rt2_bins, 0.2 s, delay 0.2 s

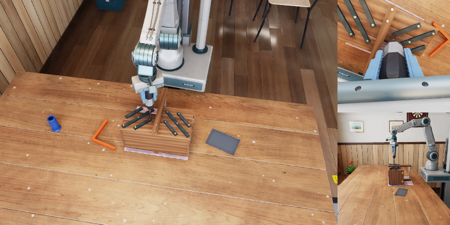R 504 16 1095, 0 0 -100, 54 -84 0, 34. Base. Camera 1179 246 1937, -59 -13 -80, -22 98 0

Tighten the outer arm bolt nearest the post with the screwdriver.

0 128 128 127 128 128 128 199 128 128 128
